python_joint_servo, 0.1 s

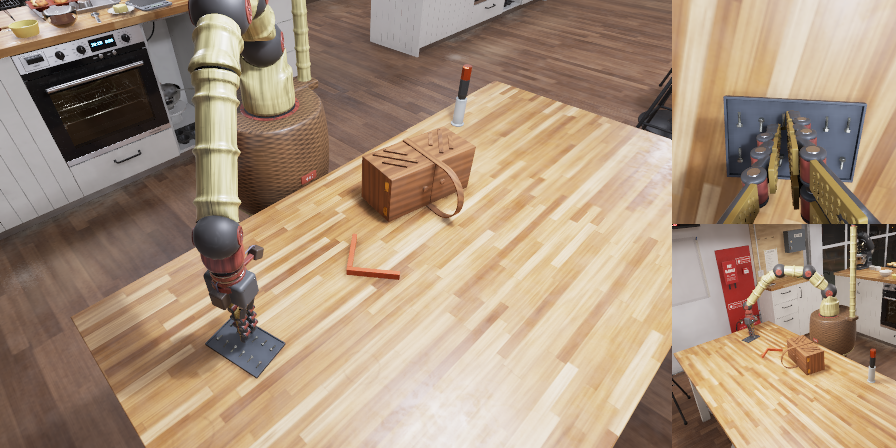R joints 43 43 29 65 0 43 28, 542 -471 794, 0 0 -100, 94 33 0, 6. Torso joints 225. Base. Camera 1090 -685 1587, -55 49 -67, 68 73 -2
arm.servo_j([0.747, 0.745, 0.514, 1.130, 0.002, 0.746, 0.482])
arm.gripper.move(0.006)
torso.move(0.225)
base.move(0.000, 0.000, 0.000)

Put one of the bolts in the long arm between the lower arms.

arm.servo_j([0.721, 0.675, 0.537, 1.195, 0.002, 0.731, 0.481])
arm.gripper.move(0.000)
